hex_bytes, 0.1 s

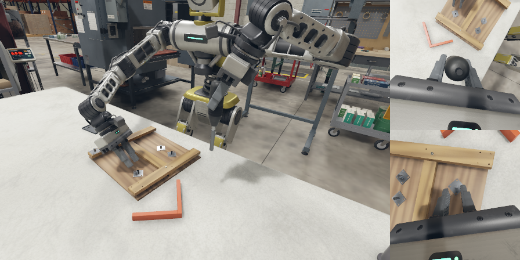R -195 426 544, 54 82 -18, -32 0 -95, 24. L 57 176 470, -40 90 15, 35 0 94, 36. Base. Camera 481, 2 48 88, 100 -4 0

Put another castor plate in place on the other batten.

80180085B800800800C93800800800800800800C3F800800800
